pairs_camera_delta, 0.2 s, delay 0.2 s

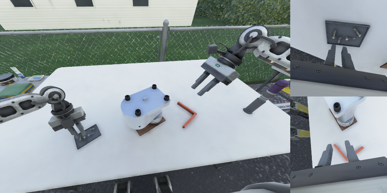R 221 -30 406, -49 69 53, -23 -69 69, 34. L -303 175 451, 17 87 46, 86 -36 36, 17. Base. Head -7 45. Camera 501, 0 -71 -71

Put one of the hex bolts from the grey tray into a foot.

R: position x=+58 y=-6 z=+21 rotation rx=-0.1 ry=+0.2 rz=-0.2 | L: position x=+0 y=+1 z=+1 grip=-5 | base forward=+0 left=+0 turn_left=+0.0 | head pan=+0.1 tilt=+0.1
